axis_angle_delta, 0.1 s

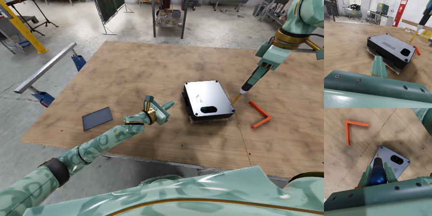R 432 -406 255, -2 -1 -100, -61 79 1, 35. L 469 -103 106, 54 -80 -25, -83 -56 0, 0. Base. Head -9 56. Camera 166 -11 530, 55 -8 -83, -15 -99 0

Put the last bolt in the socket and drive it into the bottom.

right position: 0.0 0.0 -0.4; rotation: -0.01 0.89 -0.46 0.1; gripper: 0.0
left position: 0.0 0.0 0.0
base: 0.0 0.0 0.0
